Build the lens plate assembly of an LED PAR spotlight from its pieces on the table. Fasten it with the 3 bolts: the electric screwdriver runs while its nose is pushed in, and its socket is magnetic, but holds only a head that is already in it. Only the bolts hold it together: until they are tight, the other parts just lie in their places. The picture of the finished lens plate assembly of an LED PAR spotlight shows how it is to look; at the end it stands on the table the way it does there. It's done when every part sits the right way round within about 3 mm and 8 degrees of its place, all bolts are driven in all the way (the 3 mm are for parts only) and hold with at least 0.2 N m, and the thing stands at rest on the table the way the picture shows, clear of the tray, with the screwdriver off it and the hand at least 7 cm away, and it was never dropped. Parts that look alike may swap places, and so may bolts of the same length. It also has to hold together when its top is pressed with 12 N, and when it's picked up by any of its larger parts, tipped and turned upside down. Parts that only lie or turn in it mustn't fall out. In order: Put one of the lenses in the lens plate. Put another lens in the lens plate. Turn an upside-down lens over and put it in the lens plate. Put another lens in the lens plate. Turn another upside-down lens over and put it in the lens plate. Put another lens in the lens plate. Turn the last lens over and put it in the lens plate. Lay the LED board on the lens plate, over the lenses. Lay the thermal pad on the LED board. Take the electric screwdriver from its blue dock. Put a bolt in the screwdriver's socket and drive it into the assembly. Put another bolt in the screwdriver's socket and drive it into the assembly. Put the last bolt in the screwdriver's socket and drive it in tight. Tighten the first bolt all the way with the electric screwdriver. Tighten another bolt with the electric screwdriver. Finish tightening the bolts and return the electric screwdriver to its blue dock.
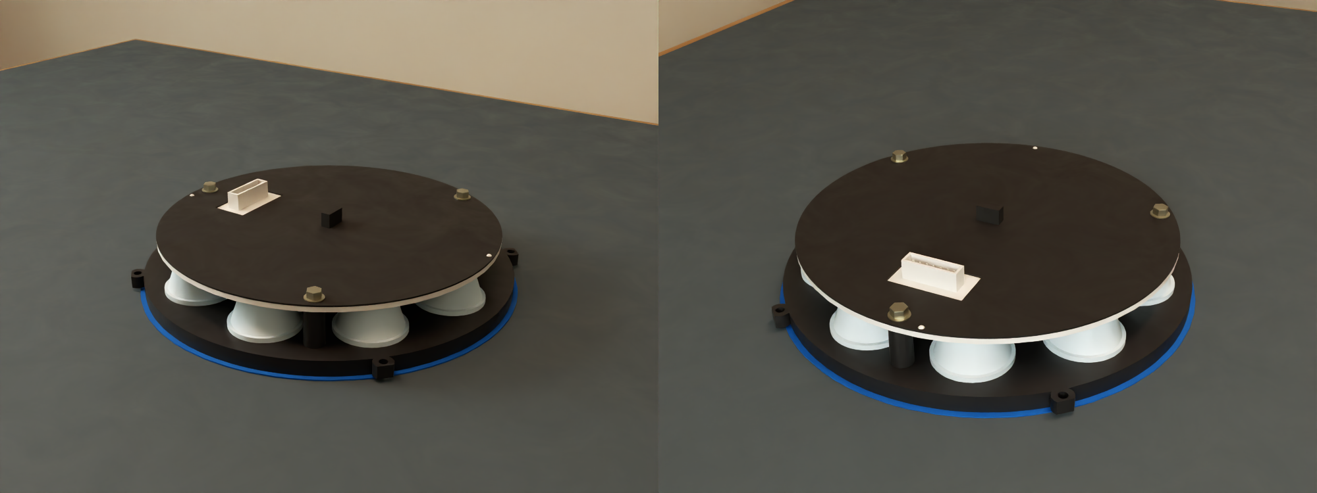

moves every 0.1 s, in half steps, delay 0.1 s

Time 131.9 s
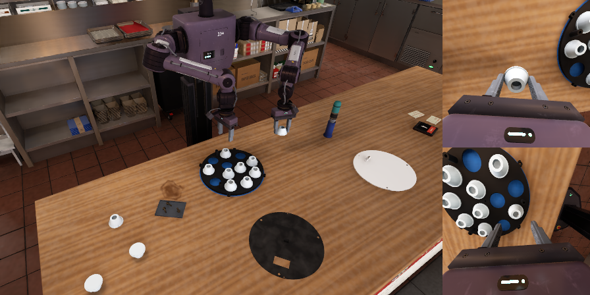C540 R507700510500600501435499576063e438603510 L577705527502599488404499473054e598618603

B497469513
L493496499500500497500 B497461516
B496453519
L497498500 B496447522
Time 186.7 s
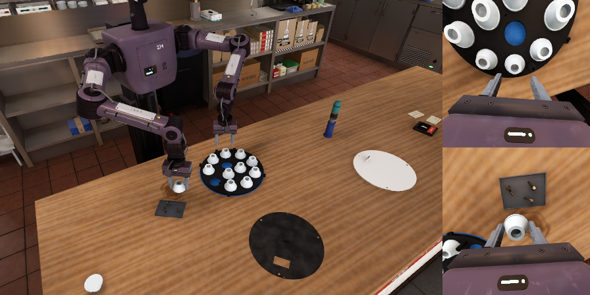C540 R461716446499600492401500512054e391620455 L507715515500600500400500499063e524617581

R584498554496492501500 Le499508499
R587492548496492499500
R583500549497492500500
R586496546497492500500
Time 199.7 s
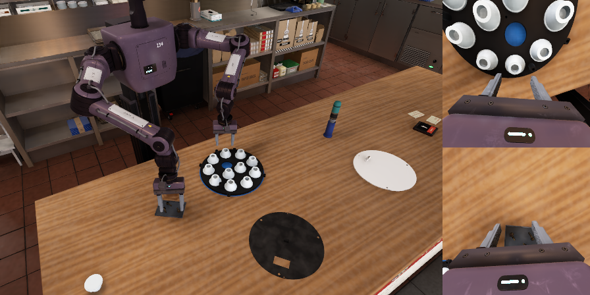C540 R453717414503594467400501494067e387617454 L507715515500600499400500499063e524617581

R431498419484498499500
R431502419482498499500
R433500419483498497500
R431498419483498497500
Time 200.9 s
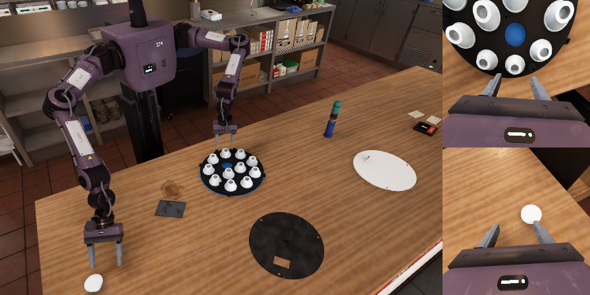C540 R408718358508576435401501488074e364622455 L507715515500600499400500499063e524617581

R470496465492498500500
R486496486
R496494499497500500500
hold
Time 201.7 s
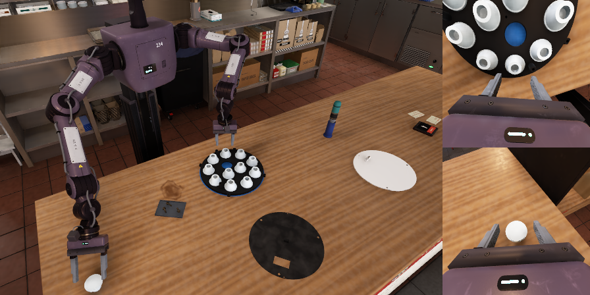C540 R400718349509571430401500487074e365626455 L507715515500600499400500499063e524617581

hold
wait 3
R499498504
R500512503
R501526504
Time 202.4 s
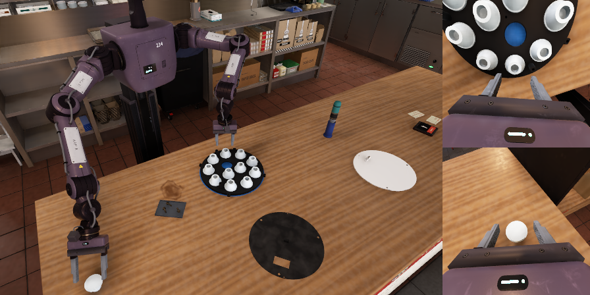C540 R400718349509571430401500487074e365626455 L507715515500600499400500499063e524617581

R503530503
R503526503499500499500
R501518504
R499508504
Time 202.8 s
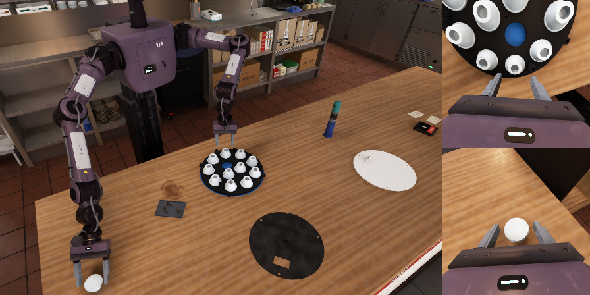C540 R401725349509571430401500487074e370632456 L507715515500600499400500499063e524617581

R499500504
hold
hold
R499496504500500500472
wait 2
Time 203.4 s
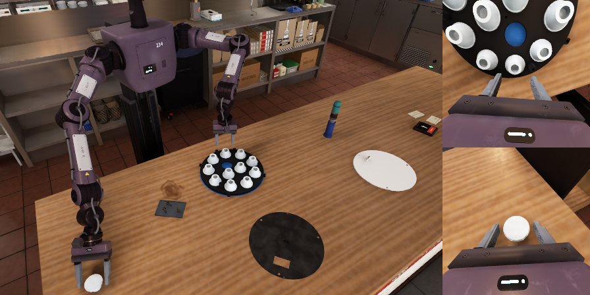C540 R401726349509571430401500487074e371633456 L507715515500600499400500499063e524617581

hold
hold
hold
hold
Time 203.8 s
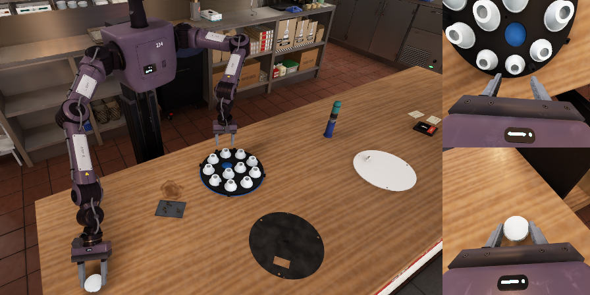C540 R401726349509571430401500487054e371633456 L507715515500600499400500499063e524617581

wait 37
R499494504
R499478504 L497496500499498504500
R502460507500500500500 L493494496496496510504
R510440521507502498500 L487490490493492516500
R519430541514506497500 L481488488492490523500
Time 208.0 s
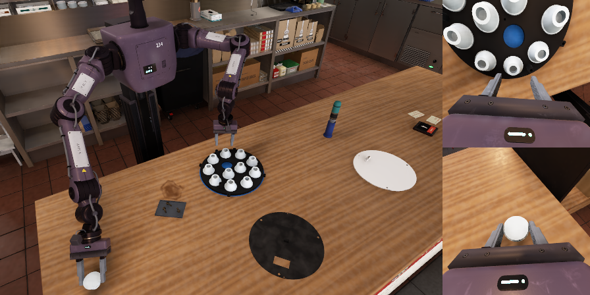C540 R401721350509572431401500487054e368630455 L506714513495600498400495497063e524617582

R532444564523512494500 L478484482491488527500
R543468583530516492500 L478484479489486528500
R548480591532516492500 L477484478489486531500
R550484592535518492500 L477482478489486531500
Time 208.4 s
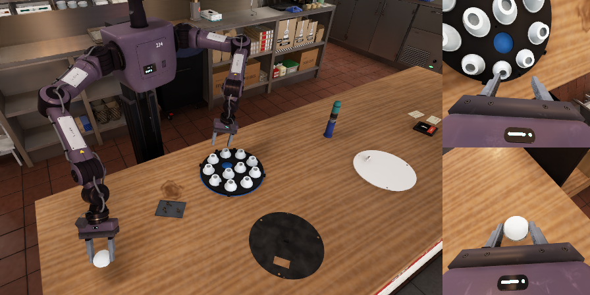C540 R409711364507582444400507497054e360619455 L501711509475596489404474488067e525620586

R547484592535518492500 L477480481488486530500
R547482592534518491500e524486495 L476478479488486530500
R548482594534516491500 L476480479491486530500
R550482595534516491500 L478480479491486530500
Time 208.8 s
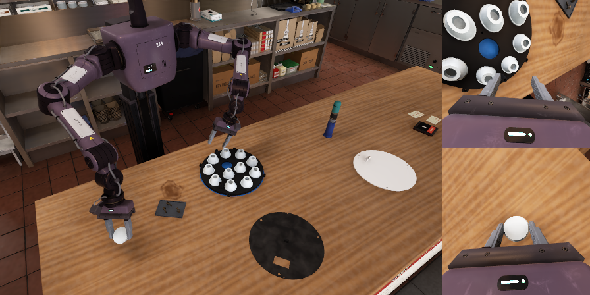C540 R419707383507593465402512513054e361616455 L496707503456587478414452482067e526624591

R550484595535518492500 L478480479488486530500
R551482594535518492500 L480478478488486530504
R553482595534516494500 L481478479488486530500
R553482595534516491500 L478478479488486530500
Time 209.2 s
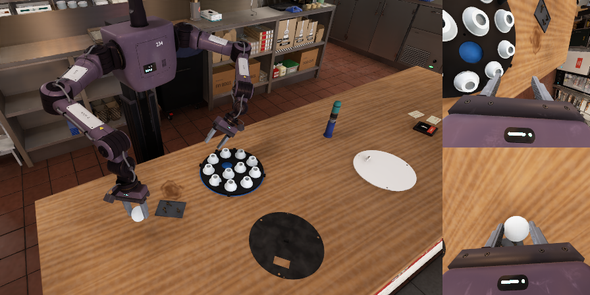C540 R430704403510599488405513528054e365615454 L491703498440573466430432478067e526629594

R553480595534518491500e525498497 L480478481491486530500
R551480597535518492500 L480478481491486530505
R551476597535518492500 L480478478488486530500
R550476595534516491500e517504500 L480476478488486530500
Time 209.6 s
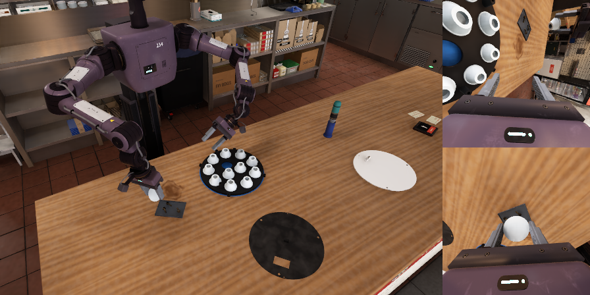C540 R442700423517598511411510544054e368615454 L487698493430555454450417477072e525636598

R550478595534516491500 L481476479488486530500e489536509
R553478595534518491500e514510500 L481476479488486530500
R551478594534518491500 L483478481491486530503e485546510
R554472591534516491500e511512500 L485474478489486528500
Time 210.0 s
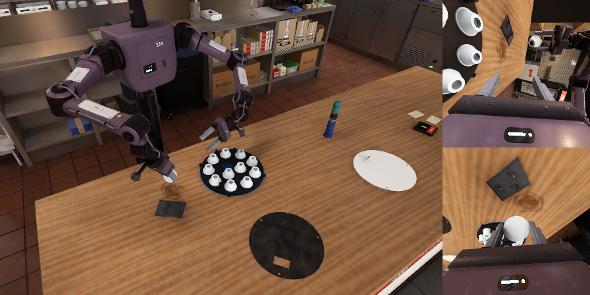C540 R453695443526591532418504557054e369617454 L483693487425533443473406480075e522644601

R551478591535516492500 L483480481489486531496
R554472588534516491500 L484474479488486530497
R547476584531516491500 L484480482491488527500
R542476574527514492500 L488480483492488523500
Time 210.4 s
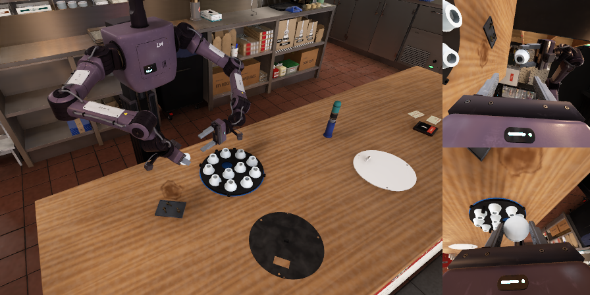C540 R465690462536579549425493566054e370621454 L479688483426512433497401486075e518653604

R531482557521510493500 L491486489493490519500
R519488538514508494500 L494492494495494511500
R509494517507504498500
L499498501
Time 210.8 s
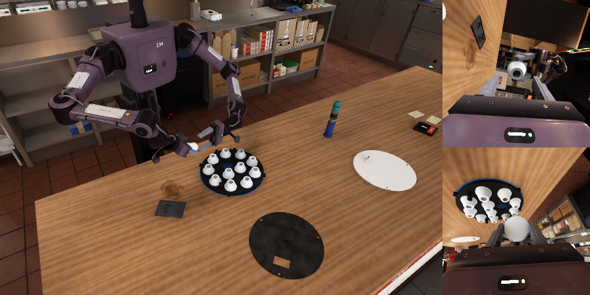C540 R471687473544570557430487570054e369626455 L478686480430500429509401491072e514659605

L499498501
hold
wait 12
L499498501
L490498493
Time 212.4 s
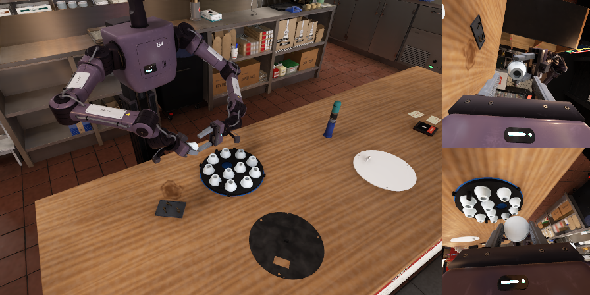C540 R471687473543570557430486570054e369626455 L478686480430500429509401491072e514659605

L481498482
L474498475
L474498472
L477498478
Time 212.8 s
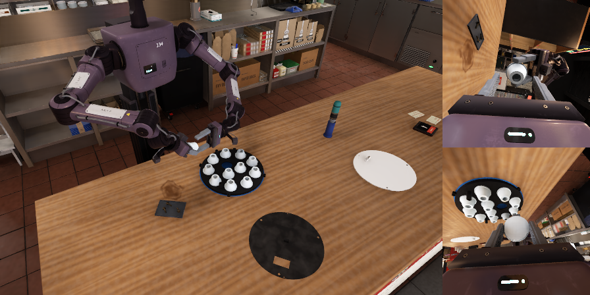C540 R471687473543570557430486570054e369626455 L475686476430500429509401491072e512660601

L484498485
L490498490
L491498495
hold
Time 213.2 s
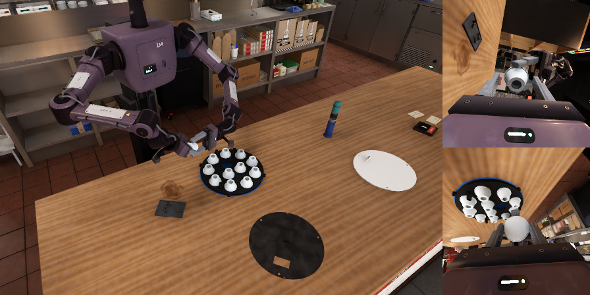C540 R471687473543570557430486570054e369626455 L471686472430500429509401491072e511661597

hold
L500498503500500500474
hold
hold
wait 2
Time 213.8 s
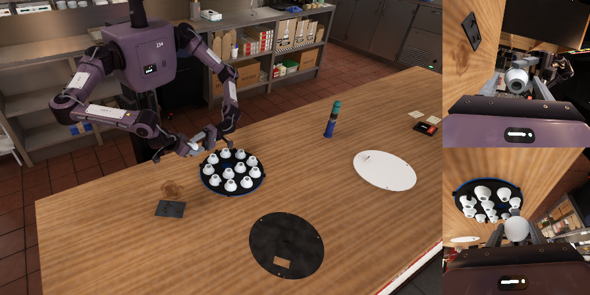C540 R471687473543570557430486570054e369626455 L470686471430501429509401491072e511661597

hold
hold
hold
hold
L500498503500500500490
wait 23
R499498504500500500516
hold
hold
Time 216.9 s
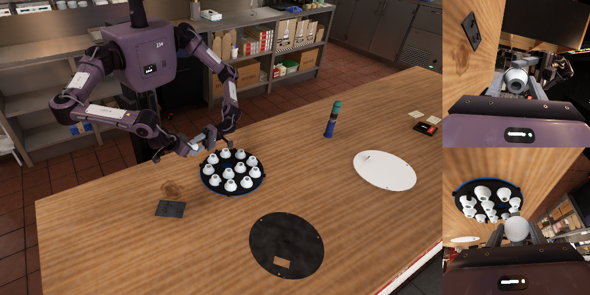C540 R471687473543570557430486570054e369626455 L470685471430500429509401491054e511661597

hold
hold
hold
R494498497 L502498507
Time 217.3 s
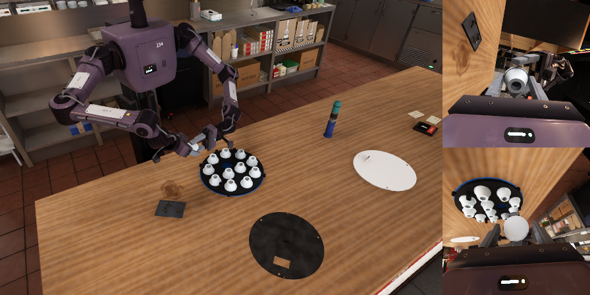C540 R471687473543570557430486570070e369626455 L470686471430501429509401490054e511661597

R484500485 L510498515
R471500472 L517500522503500497500
R457498461 L523506525508500491500
R454498458 L527514521514498483500
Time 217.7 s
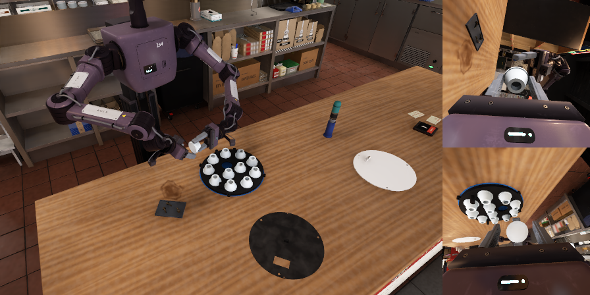C540 R467687468543570557430486570070e367625455 L473686474430503429507401489054e512661599

R463500467 L526520516519498477500
R477500481 L524526515524500473500
L527528515525500471500
L527526515524498473500
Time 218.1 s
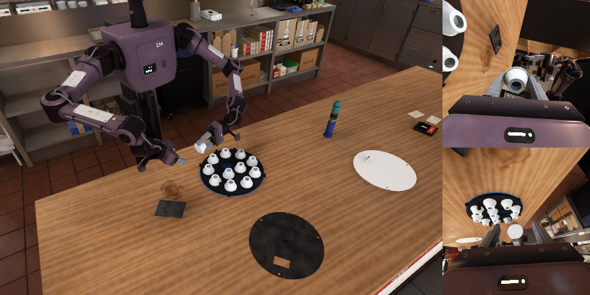C540 R460687461543570557430486570070e363624455 L479691477433527430489404474054e517654601

L527524515524498473500
L526524514524498473500
L526524514524498473500
L526524516525500471500
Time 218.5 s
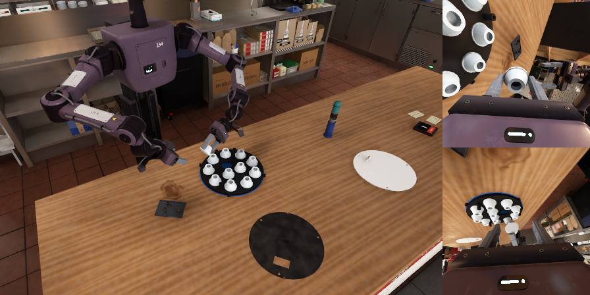C540 R460687461543570557430486570070e363624455 L485697480443552437471415457054e521647600

L529524516525500471500
L529524516524498473500
L527524518524498473500
L527522518525498471500
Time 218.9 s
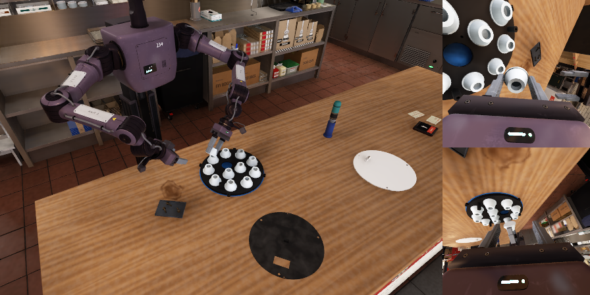C540 R460687461543570557430486570070e363624455 L492703483457573448455432442054e523640595

L530520518525498471500
L530520518524500473500
L530520518524498473500
L530520518525498471500
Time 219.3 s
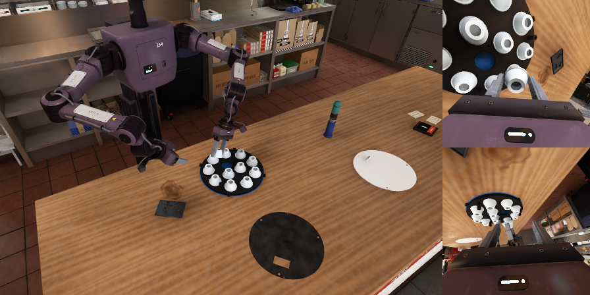C540 R460687461543570557430486570070e363624455 L498708486475589463443455431054e523635587

L530518518525498471500
L529520519524498473500
L529522519524500473500
L527530518522500474500
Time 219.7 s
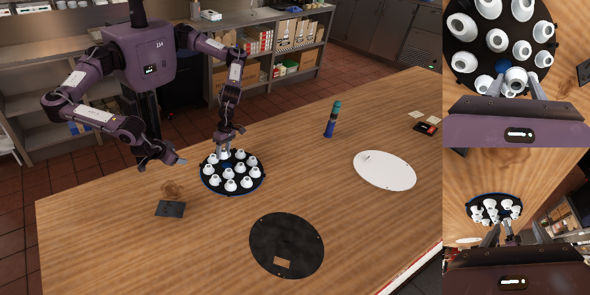C540 R460687461543570557430486570070e363624455 L505713490495598480437481424054e520630577

L524540515518498478500
L516546512512498484500
L506542508505500491500
L501528504
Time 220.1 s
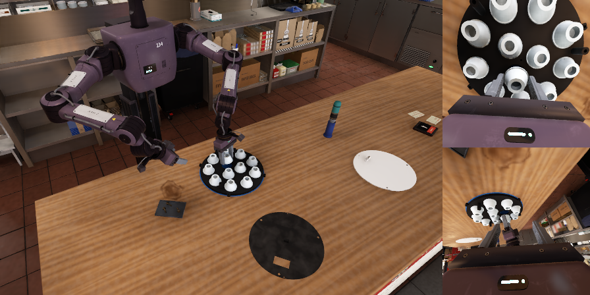C540 R460687461543570557430486570070e363624455 L509722492509599492437500423054e515631568

hold
hold
hold
hold
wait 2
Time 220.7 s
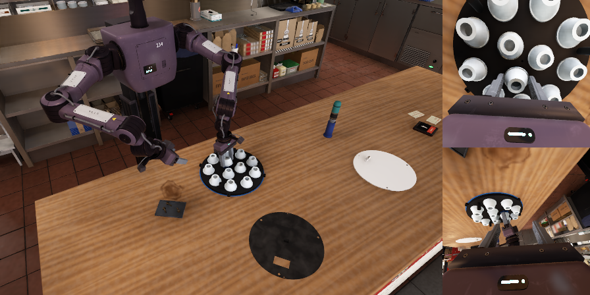C540 R460687461543570557430486570070e363624455 L510725492510599492436500423054e514633567

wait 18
L500500503
L500504503
L500510503
L500510503
L499508501
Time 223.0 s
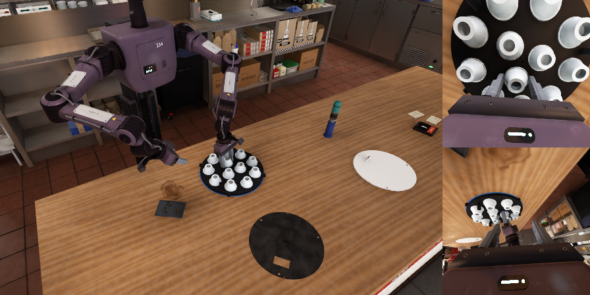C540 R460687461543570557430486570070e363624455 L510727492510599492436500423054e513633567

L496504504
L494502506
L496500507504500504500
L497502506510500510500
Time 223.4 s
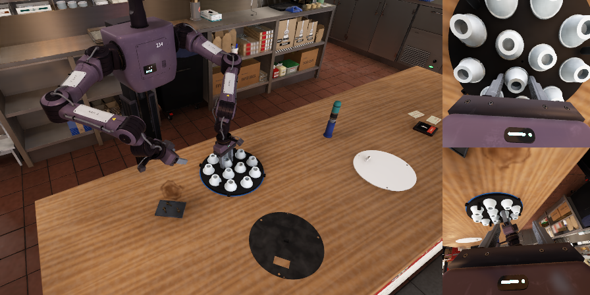C540 R460687461543570557430486570070e363624455 L509728492510599492436500423054e513634567

L499504504510500513500
L499504504510500513500
L497502503506500508500
hold
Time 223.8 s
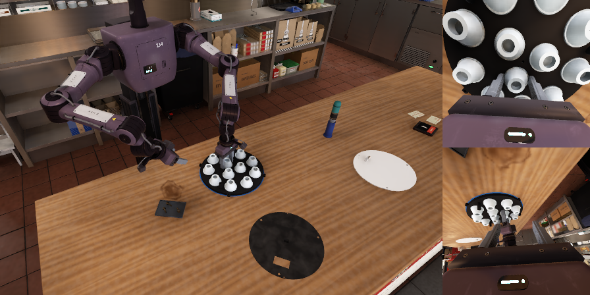C540 R460687461543570557430486570070e363624455 L509728493501600500436500423054e510634563

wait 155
L499500504500500500515
L499500504500500500509
hold
hold
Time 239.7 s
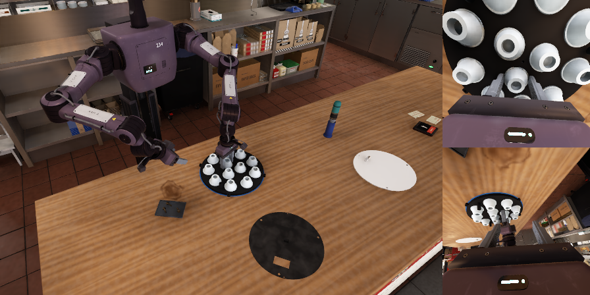C540 R460687461543570557430486570070e363624455 L509728493500600500436501423057e509634562

hold
L499488501
L499470501
L504444507
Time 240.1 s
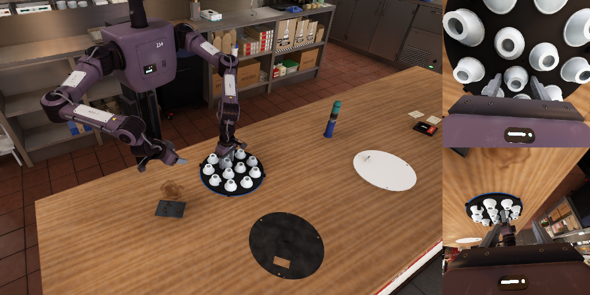C540 R460687461543570557430486570070e363624455 L509727492500600500436500423063e509634562

L510428518e526450514
Re504494499 L528442543499500499500e542440537
L545466571496500499500
L554480588496500499500e548476588
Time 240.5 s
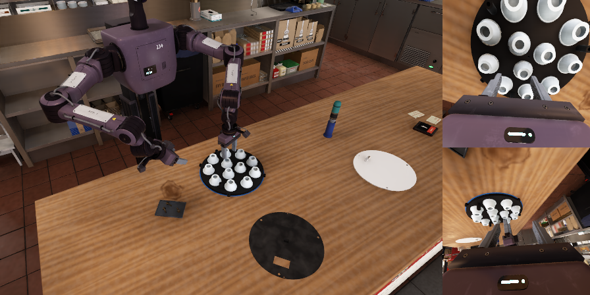C540 R460687461543570557430486570070e362623455 L513714499501600499436500423063e516624568

L557482588494500497503
L555484587494500497500
L554484585496500499500
L555482584496500499500
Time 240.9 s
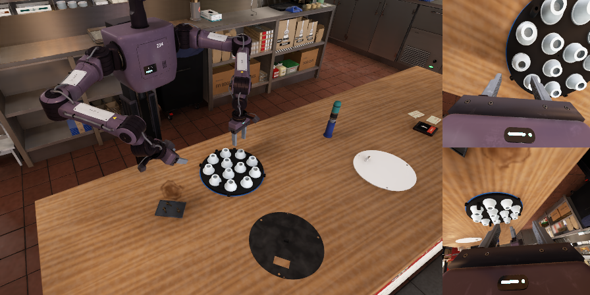C540 R460687462543570557430486570070e362622455 L526711518503600495436498423065e526620589

R499498501 L555482584494500497494
L555484587494500497500
L554486585496500499500
L551486580496500499505
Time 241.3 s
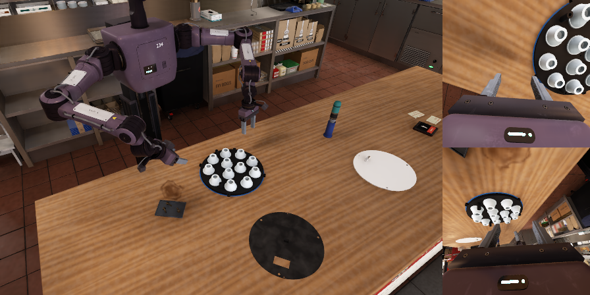C540 R460687461543570557430486570070e362622455 L538707536505599491436496423060e529618611

L549486573496500499500
L539488557497500497500e491488547
Re506508500 L525492538
L510496518e497498509
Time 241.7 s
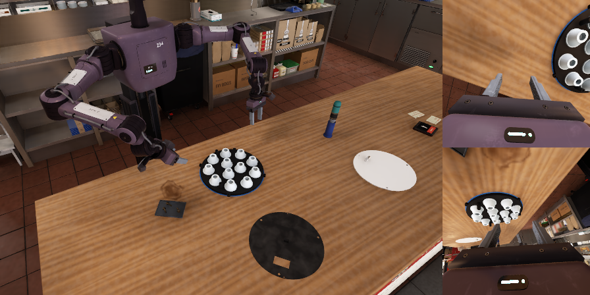C540 R460687462543570557430486570070e362621455 L548704550506599488436494423060e527616627

L503496506
L500496500
hold
hold
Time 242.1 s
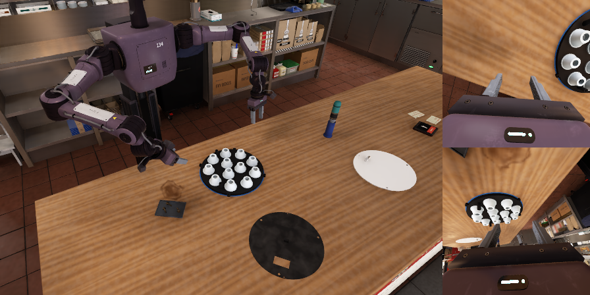C540 R460687461543570557430486570070e363622455 L549704551506599488436495423060e526615629

hold
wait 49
B499503497
B498509490
B496516482
